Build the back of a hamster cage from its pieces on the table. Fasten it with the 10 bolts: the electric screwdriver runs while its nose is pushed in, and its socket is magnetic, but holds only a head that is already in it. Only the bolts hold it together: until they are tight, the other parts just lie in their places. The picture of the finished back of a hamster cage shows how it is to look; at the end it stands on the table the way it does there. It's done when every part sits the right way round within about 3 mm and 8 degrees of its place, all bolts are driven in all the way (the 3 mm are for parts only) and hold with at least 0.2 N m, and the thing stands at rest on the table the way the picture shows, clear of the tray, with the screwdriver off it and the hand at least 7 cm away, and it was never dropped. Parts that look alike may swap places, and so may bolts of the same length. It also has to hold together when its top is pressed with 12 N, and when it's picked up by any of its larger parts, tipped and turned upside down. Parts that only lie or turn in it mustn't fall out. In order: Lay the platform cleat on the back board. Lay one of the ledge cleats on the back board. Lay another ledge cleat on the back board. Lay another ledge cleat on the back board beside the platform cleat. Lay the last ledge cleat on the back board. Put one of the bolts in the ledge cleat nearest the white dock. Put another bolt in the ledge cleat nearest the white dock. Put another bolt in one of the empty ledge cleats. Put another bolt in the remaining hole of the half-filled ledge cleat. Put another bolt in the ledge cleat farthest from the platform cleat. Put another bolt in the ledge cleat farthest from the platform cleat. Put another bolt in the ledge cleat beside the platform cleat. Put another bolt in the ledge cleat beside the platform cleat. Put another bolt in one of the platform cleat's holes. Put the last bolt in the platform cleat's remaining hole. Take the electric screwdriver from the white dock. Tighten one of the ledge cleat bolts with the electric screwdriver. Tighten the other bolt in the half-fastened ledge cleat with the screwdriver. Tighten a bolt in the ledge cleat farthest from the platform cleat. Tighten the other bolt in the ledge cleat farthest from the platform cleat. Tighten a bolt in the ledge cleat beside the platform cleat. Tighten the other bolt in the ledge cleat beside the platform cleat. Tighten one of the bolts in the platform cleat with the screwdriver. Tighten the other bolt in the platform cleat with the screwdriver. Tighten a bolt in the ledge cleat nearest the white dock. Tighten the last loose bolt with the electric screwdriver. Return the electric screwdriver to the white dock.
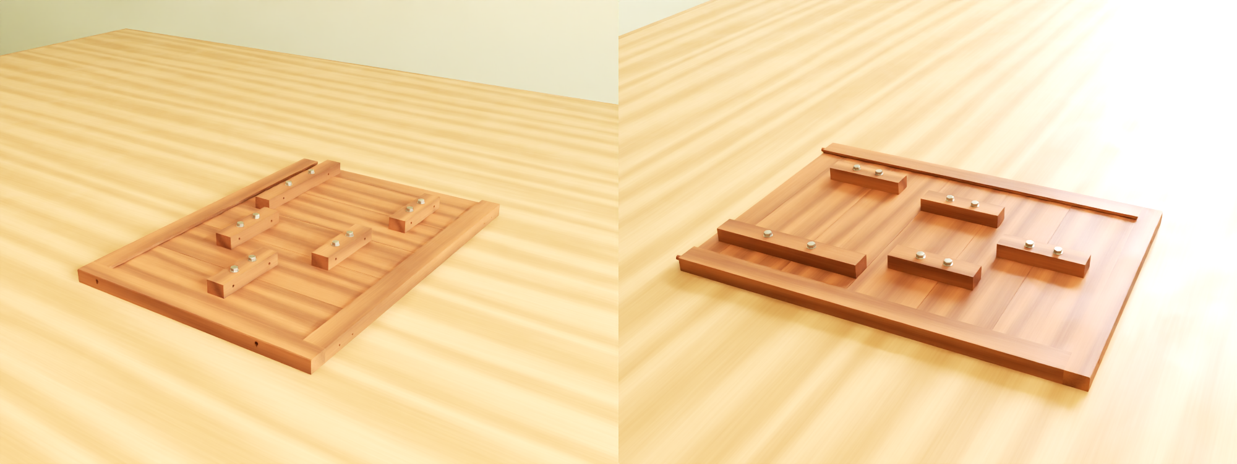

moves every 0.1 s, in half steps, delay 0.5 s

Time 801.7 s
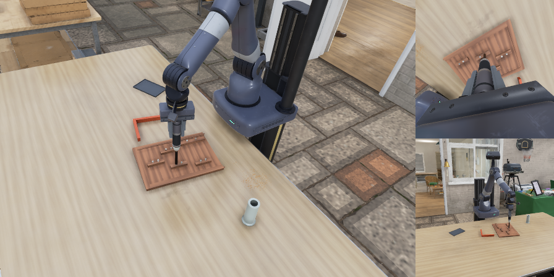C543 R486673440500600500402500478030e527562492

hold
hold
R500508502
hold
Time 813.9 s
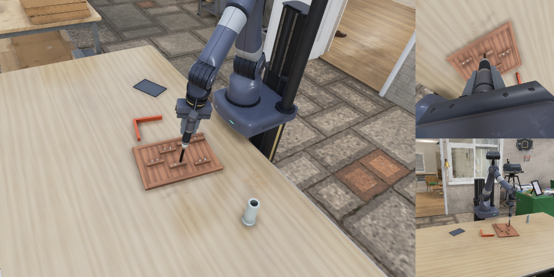C543 R494669440488599501403489479030e537557496

hold
hold
hold
hold
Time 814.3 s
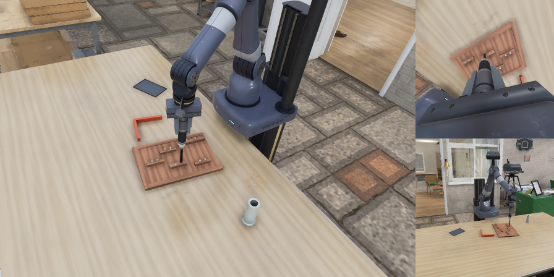C543 R490669440500600500402500478030e531560494

hold
hold
R500496502
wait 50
R499498504
R499502508
R498504512
R498504512
R499504510
R499504506
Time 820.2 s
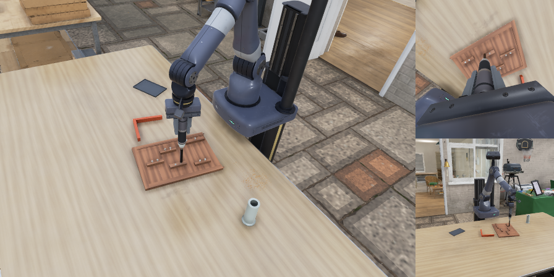C543 R490669440500600501402500479030e531560494

R499504504
R502504502
R502506502
R502508502
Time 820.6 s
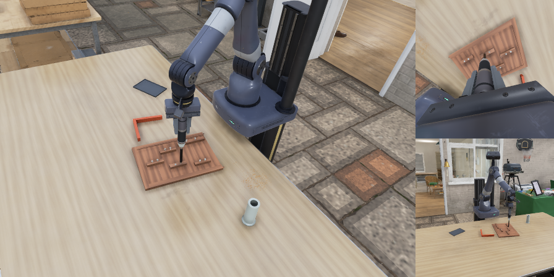C543 R490670441500600501402500479030e531560494

R500510502
R500510502
R499510504
R501510504
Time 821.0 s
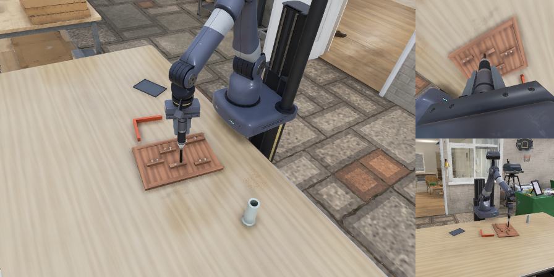C543 R490671442500600501402500479030e530560494

R502510502
hold
R500508502
hold
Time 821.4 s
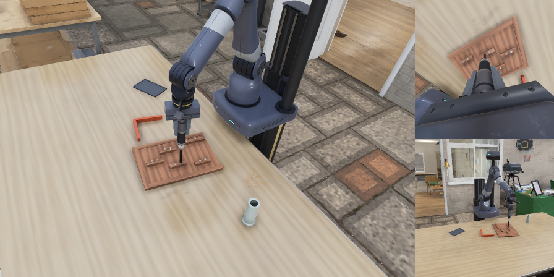C543 R490672442500600501402500479030e530560493

hold
hold
hold
hold
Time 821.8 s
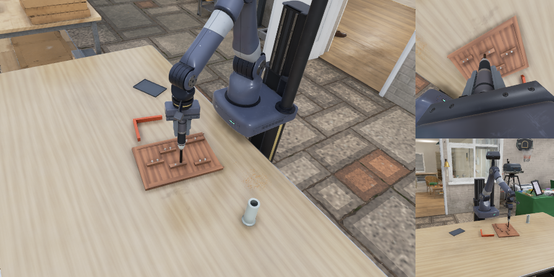C543 R490673442500600501402500479030e529560493

R502508502
hold
hold
hold
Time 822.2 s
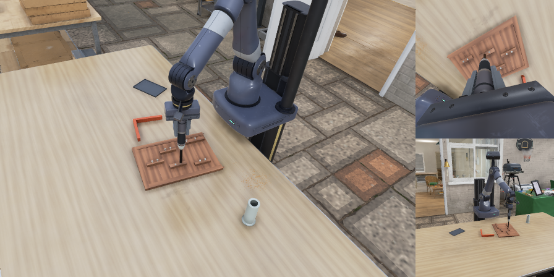C543 R490673442500600501402501479030e529560493

hold
R500508502
hold
hold
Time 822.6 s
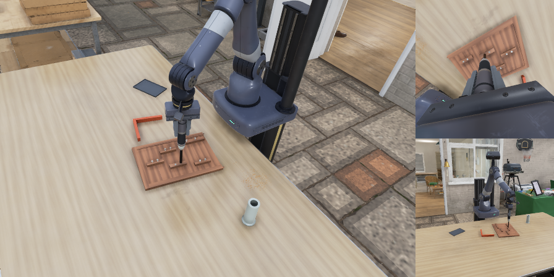C543 R490673442500600501402500479030e529560493

hold
hold
R502508502
hold
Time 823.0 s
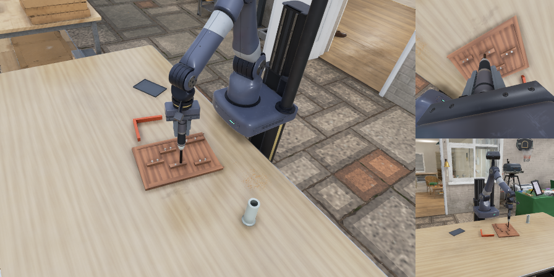C543 R490673442500600501402501479030e529560493

hold
hold
hold
R500508502
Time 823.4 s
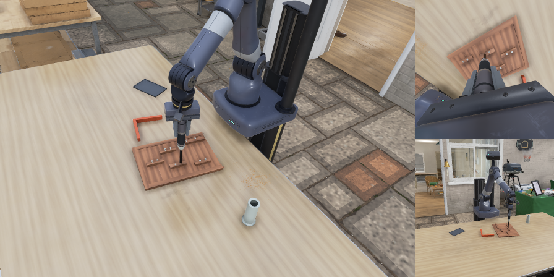C543 R490673442500600501402501479030e529560493

hold
hold
hold
hold
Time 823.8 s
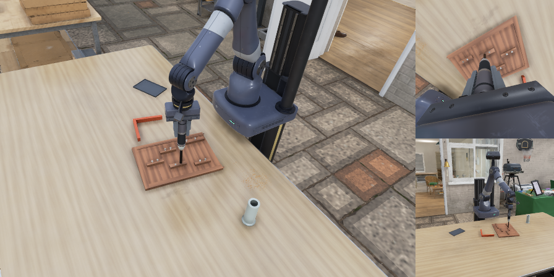C543 R490674442500600501402500479030e529560493

R502508502
hold
hold
hold
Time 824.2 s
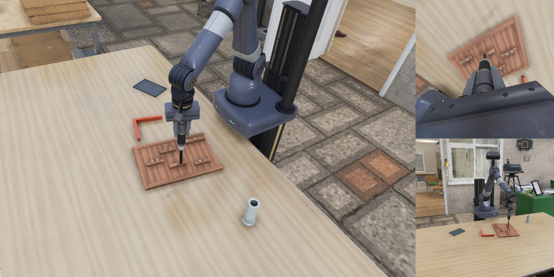C543 R490674442500600501402501479030e529561493

hold
R500508502
hold
hold
